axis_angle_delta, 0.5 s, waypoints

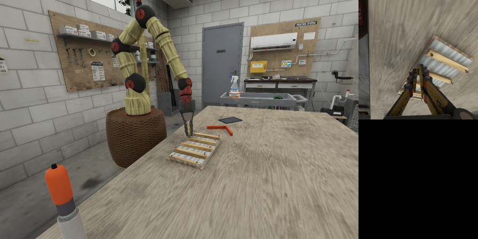R 407 -54 809, 21 -35 -91, 90 44 4, 6. Base. Camera 712 -817 1141, -41 86 -29, 91 42 -3

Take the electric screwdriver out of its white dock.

position: 0.0 0.0 0.2; gripper: 1.3
